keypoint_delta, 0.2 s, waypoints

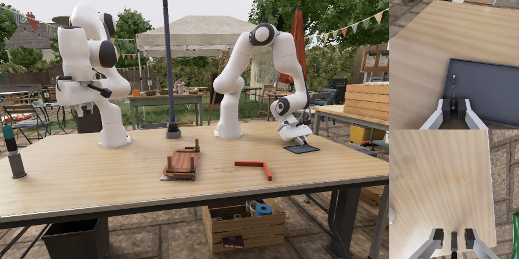R -401 110 731, 0 100 0, -14 0 -99, 30. L 582 361 1053, 33 65 -68, -90 0 -44, 11. Camera 380, -1 25 97, 100 3 0

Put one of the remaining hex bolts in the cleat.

R500500500 L500500500510500505490500495
